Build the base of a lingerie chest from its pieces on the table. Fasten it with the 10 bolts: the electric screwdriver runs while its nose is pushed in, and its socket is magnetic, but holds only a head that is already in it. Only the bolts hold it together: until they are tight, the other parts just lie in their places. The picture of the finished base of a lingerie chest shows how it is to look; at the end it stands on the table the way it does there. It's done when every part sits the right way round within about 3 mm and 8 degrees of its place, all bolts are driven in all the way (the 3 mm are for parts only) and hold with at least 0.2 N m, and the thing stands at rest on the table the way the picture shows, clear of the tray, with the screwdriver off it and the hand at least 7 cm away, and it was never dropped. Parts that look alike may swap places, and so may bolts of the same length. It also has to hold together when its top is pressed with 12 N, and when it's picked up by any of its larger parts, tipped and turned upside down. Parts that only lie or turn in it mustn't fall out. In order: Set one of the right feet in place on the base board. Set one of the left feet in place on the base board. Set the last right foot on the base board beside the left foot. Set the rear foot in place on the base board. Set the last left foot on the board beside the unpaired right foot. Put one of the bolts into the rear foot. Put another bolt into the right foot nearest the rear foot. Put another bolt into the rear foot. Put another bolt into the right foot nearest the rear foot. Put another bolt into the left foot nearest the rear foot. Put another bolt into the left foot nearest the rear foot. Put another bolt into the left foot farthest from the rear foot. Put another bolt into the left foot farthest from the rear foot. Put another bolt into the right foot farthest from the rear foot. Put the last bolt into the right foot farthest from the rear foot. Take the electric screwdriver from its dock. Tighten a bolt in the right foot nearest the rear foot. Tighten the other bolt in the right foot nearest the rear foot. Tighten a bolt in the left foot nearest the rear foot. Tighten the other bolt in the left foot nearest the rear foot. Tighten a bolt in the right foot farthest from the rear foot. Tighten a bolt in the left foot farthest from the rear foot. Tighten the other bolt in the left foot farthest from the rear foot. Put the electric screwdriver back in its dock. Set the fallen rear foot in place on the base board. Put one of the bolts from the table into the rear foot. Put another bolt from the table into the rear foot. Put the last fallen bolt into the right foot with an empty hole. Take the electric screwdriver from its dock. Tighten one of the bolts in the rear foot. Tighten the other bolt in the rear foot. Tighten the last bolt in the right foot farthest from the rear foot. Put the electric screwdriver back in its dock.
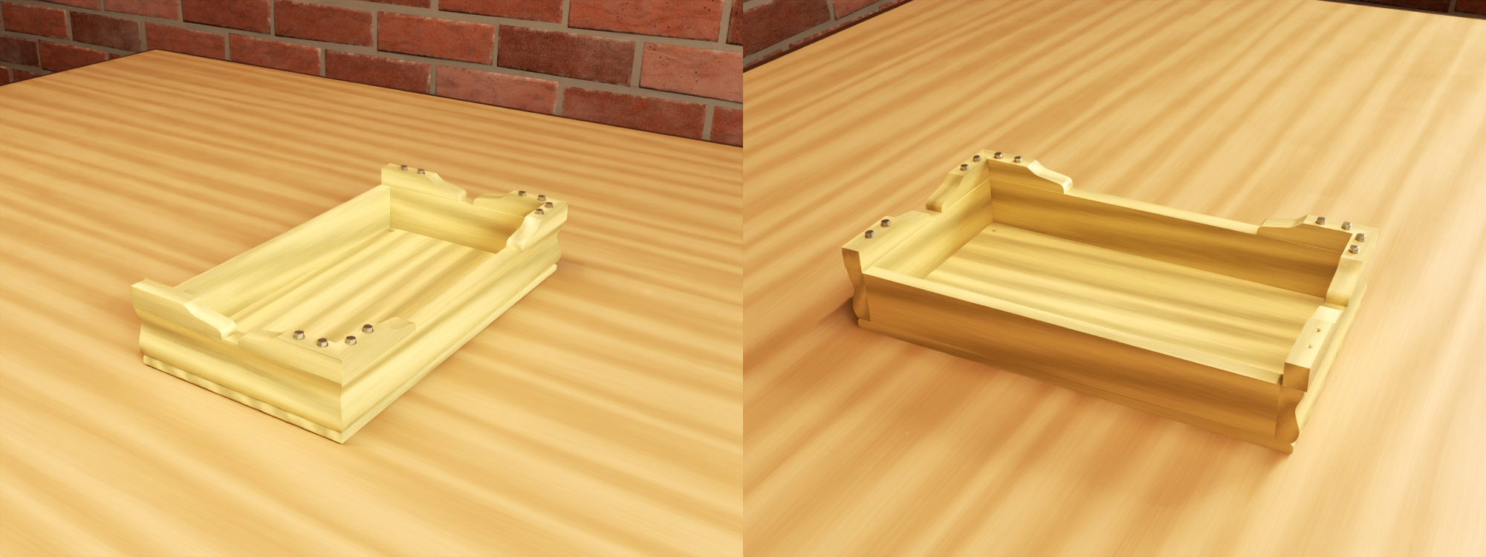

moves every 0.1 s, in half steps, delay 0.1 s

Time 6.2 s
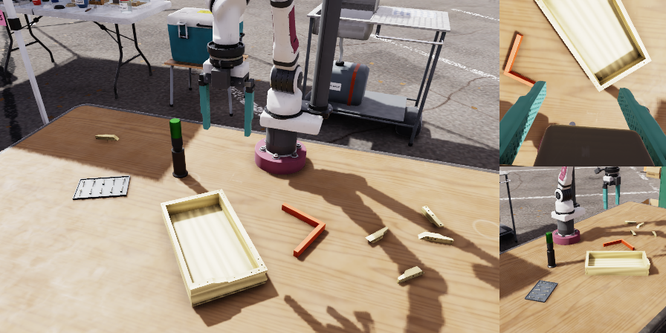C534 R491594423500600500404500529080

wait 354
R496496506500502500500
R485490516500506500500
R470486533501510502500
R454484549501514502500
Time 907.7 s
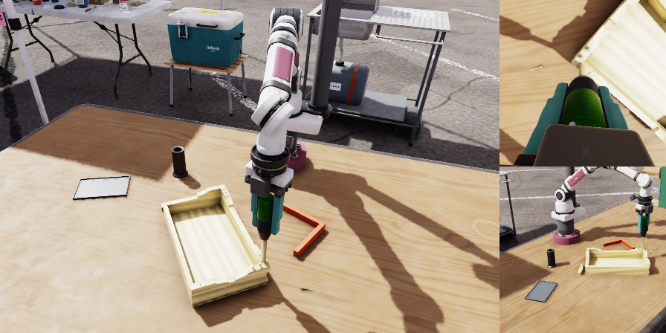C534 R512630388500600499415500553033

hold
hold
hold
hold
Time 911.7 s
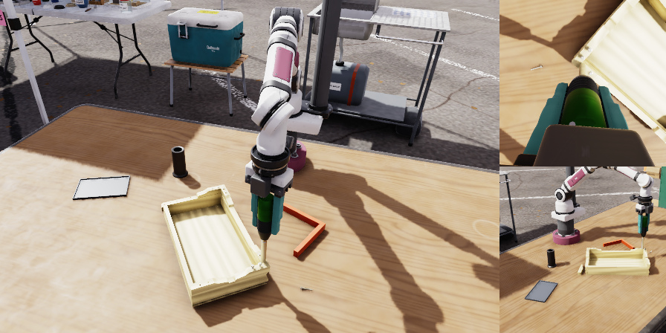C534 R512630388500600500415500553033

hold
hold
hold
hold
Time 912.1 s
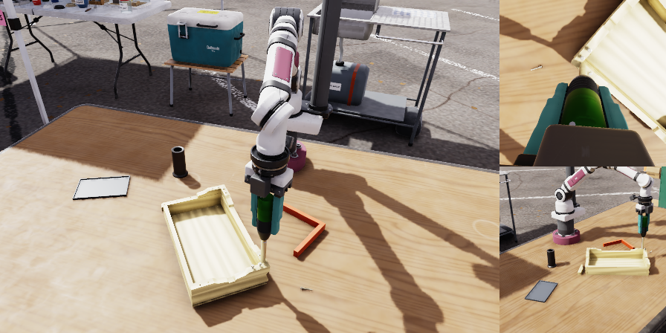C534 R512630388500600500415500553033

hold
hold
hold
hold
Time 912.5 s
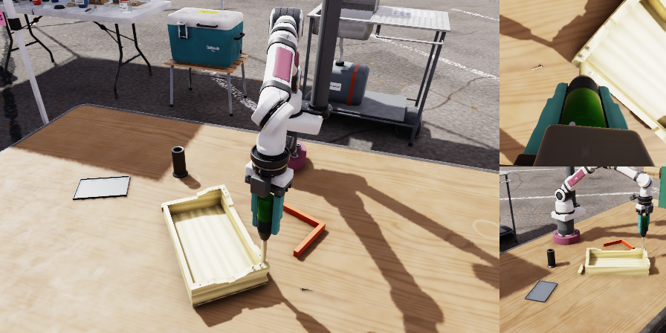C534 R512630388500600499415500553033

R501502502
R501496502
R500490500
R500484500
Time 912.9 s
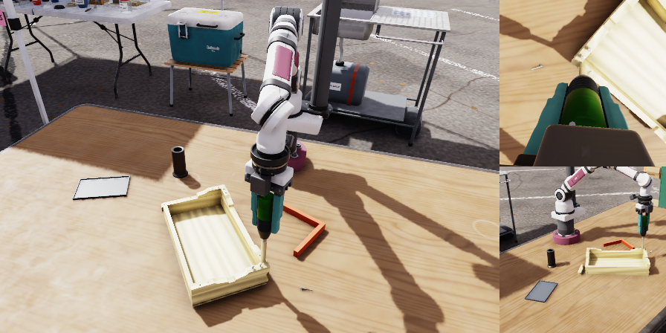C534 R512629388500600500415501553033

R500478500
R499476498
R499480496
R497486493
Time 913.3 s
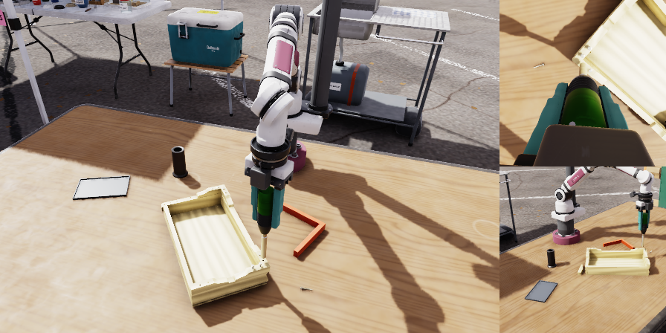C534 R512625388501600499415501553033

R495494487
R493498486
R493498488
R496498491
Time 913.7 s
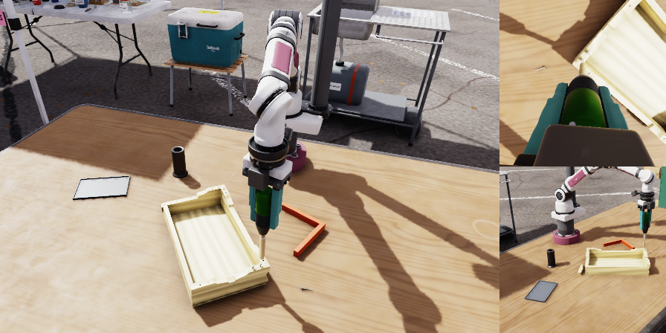C534 R511624386501600500415501553033

R497498493
hold
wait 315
R500502500
R500506500
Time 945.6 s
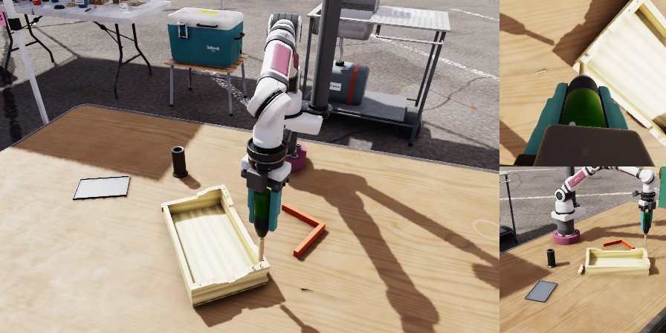C534 R510624384500600500415501553033

R500510500
R500510500
R501510502
R501510502
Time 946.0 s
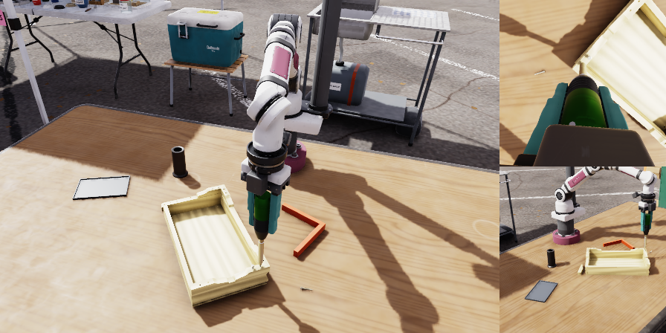C534 R510626384500600500415501553033

R500508500
R500510500
R500508500
hold
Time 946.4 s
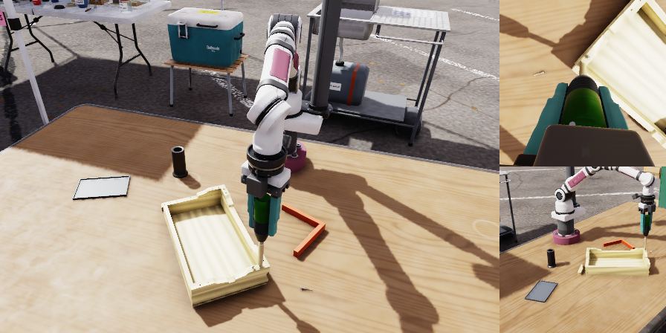C534 R510627384500600499415501553033

R500506500
R500506500
R500508500
hold
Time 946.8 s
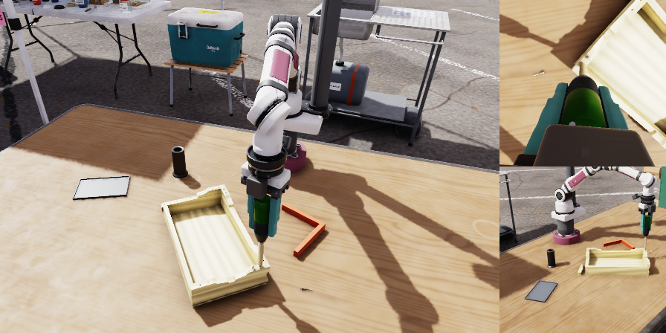C534 R510628384500600500415501553033

hold
R500508500
hold
hold
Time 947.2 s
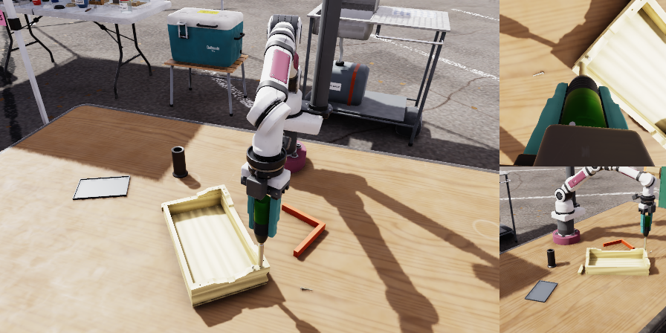C534 R510628384500600500415501553033

hold
R500508500
hold
hold
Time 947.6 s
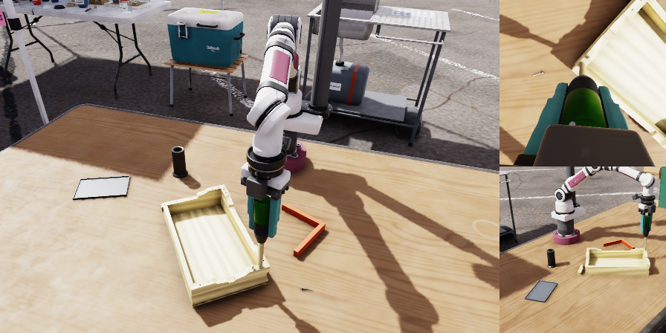C534 R510628384500600500415501553033

hold
R500508500
hold
hold
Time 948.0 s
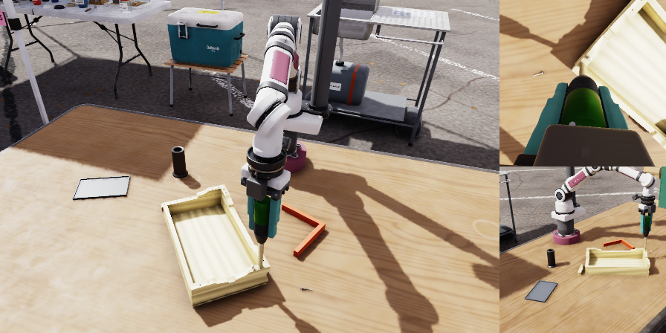C534 R510628384500600500415501553033

hold
R500508500
hold
hold
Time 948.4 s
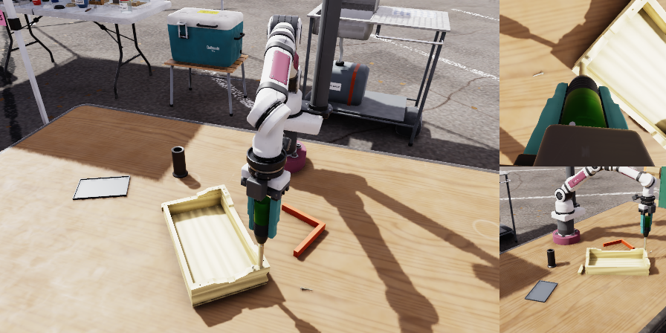C534 R510629384500600500415501553033

hold
R500508500
hold
hold
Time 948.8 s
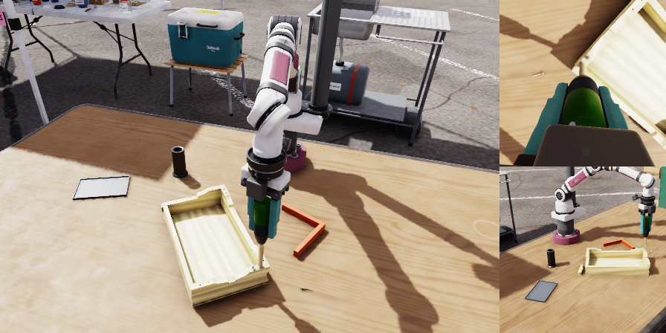C534 R510629384500600500415501553033

hold
R500508500
hold
hold
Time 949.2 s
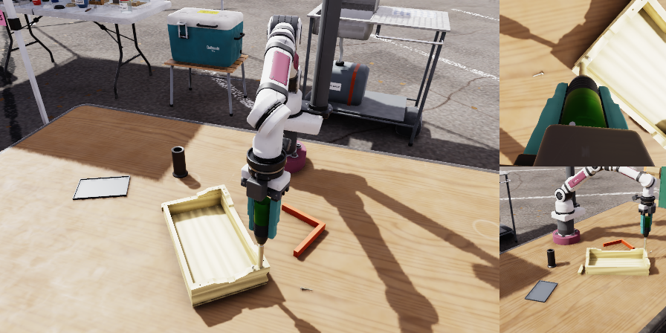C534 R510629384500600500415501553033

hold
R500508500
hold
hold
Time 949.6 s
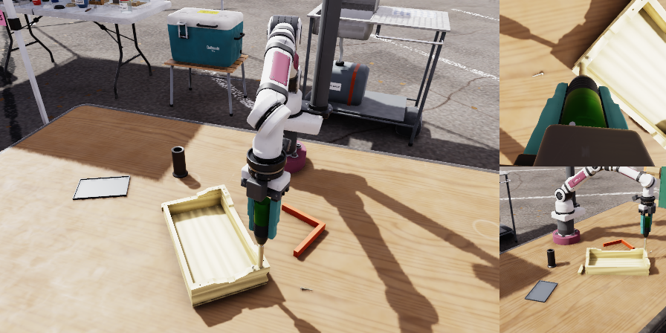C534 R510629384500600500415501553033

R500508500
hold
hold
hold
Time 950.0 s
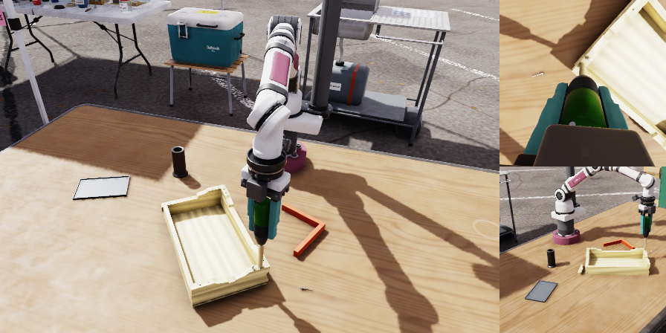C534 R510629384500600500415501553033

R500508500
hold
hold
hold
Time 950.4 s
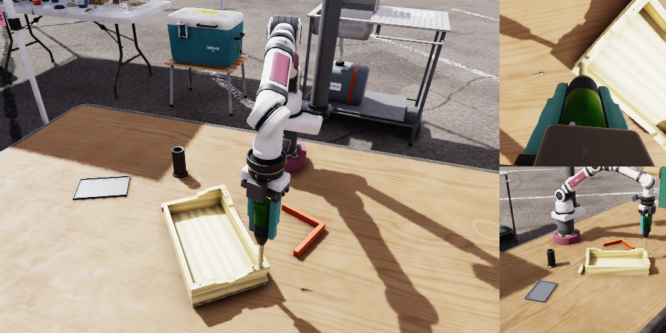C534 R510629384500600500415501553033

R500508500
hold
hold
hold
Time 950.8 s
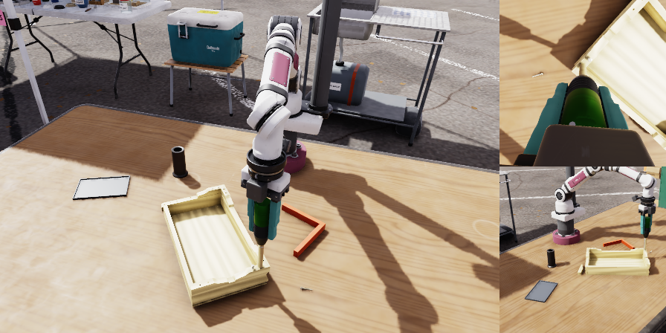C534 R510630384500600500415501553033

hold
R500508500
hold
hold
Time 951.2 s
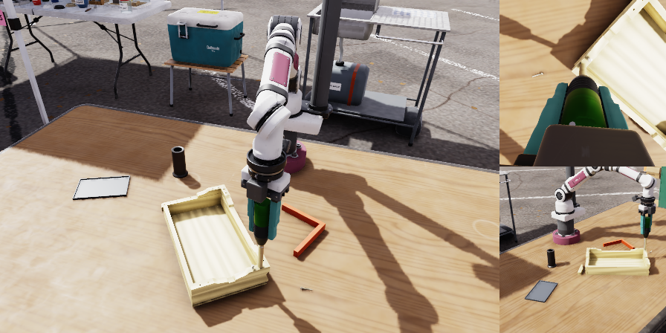C534 R510630384500600500415501553033

hold
hold
hold
hold
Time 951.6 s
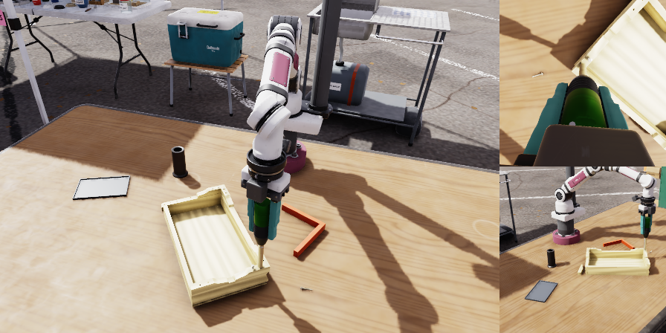C534 R510630384500600500415501553033

hold
hold
R500506500
R500504500
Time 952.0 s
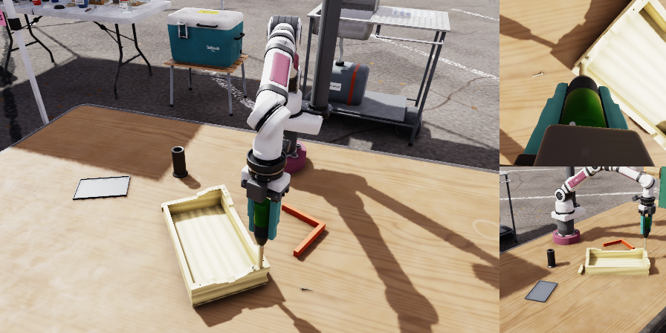C534 R510630384500600500415501553033

R499502503499500498500
R497500503496500495500
R491502505494500489500
R489504506493500486500
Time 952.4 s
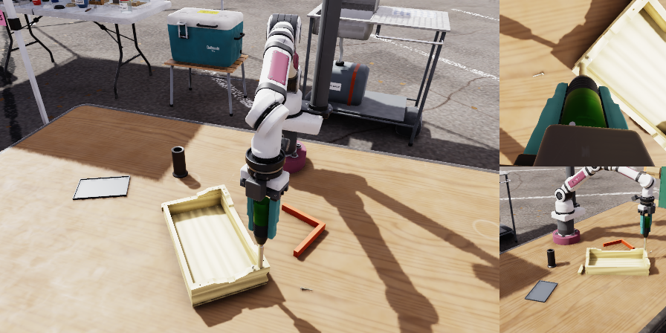C534 R510629385502600498415502553033

R488504507492502484500
R486504509489502483500
R485506510489502481500
R485506510489500483500
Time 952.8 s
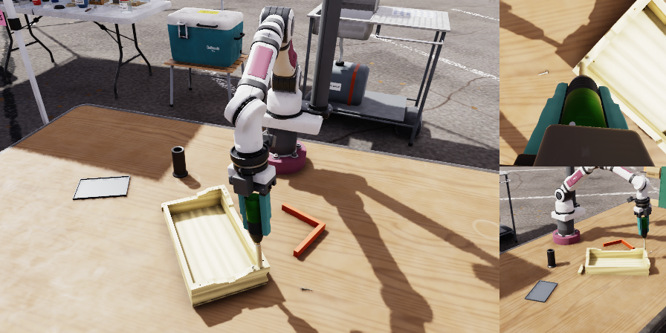C534 R507629386513599492416516552033

R486506509490500485500
R488506509493500486500
R489508506493500488500
R491508505494502489500
